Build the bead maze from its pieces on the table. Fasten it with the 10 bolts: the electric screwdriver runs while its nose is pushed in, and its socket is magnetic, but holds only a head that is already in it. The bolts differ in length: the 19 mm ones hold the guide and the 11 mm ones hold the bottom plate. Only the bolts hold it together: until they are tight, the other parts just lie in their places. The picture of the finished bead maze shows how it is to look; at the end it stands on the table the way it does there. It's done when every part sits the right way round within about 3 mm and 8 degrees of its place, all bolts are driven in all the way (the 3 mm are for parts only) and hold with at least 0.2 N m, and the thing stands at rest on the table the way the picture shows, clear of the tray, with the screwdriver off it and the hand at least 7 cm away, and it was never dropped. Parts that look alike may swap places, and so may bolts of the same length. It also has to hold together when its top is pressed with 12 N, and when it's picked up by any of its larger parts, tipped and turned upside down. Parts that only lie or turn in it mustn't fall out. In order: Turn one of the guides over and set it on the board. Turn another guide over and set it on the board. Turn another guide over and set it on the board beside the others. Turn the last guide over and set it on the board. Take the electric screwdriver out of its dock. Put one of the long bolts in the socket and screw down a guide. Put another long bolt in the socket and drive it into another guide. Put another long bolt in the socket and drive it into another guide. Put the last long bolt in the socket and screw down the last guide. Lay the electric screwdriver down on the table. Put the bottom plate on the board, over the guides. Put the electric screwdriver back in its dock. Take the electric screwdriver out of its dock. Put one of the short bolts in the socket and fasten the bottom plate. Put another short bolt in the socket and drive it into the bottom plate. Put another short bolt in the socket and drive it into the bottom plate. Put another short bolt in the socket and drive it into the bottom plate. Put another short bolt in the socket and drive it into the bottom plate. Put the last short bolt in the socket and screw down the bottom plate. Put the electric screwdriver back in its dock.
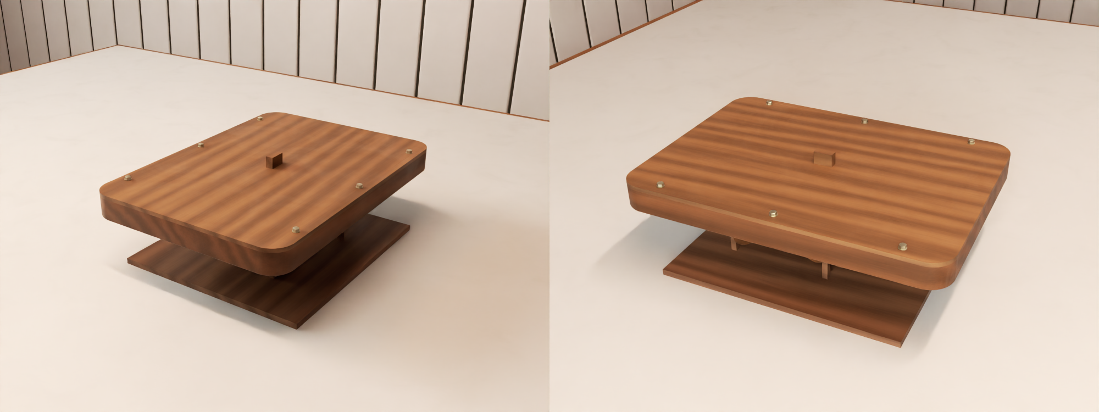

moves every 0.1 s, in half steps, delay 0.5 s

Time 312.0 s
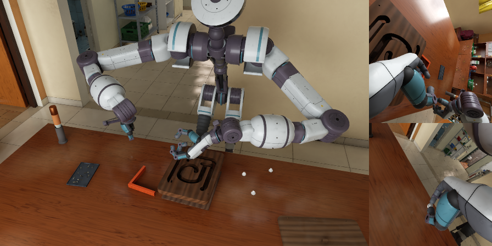C535 R431729554518598501476503597002t524541633i527572635m509555581e374659619 L487698502412500547533429562015t524467633i526417636m508445593e656689513

R500484482498502477500
R503484483496502478500
R501484484494502478500e497488508
R503482483494502478500
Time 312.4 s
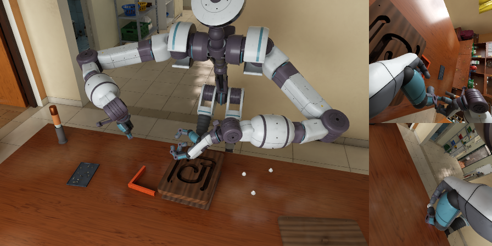C535 R431725550534594500477508597002t524541633i527572635m509555581e374657621 L487698502412500547533429562015t524467633i526417636m508445593e656689513

R502482481494502478500
R503484483492502477500
R501486484492502477500
R502484486492502479500
